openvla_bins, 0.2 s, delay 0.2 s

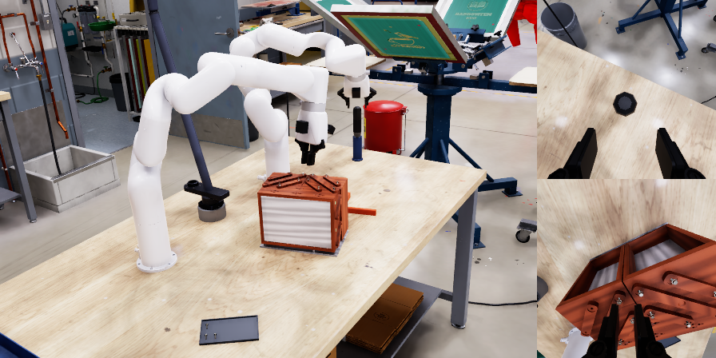R 128 -71 1802, -8 96 27, 69 25 -68, 16. L 364 -314 2313, 15 60 79, 98 1 -19, 62. Camera 907, -7 -92 -39

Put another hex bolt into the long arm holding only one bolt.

137 126 120 130 155 139 75 128 128 128 128 128 128 179
